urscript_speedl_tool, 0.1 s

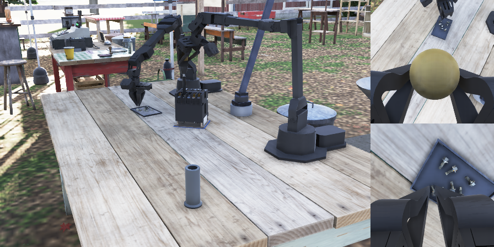R -238 491 1799, 1 100 3, 93 0 -36, 8. L -14 254 1559, -41 86 32, 62 1 78, 35. Camera 525, -1 31 95, 100 2 0

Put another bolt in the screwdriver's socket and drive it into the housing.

speedl(in_tool([0.000, 0.000, 0.000, 0.00, 0.00, 0.00]), a=5) # right
rq_move(224) # right
speedl(in_tool([0.000, 0.000, 0.000, 0.00, 0.00, 0.00]), a=5) # left
rq_move(158) # left
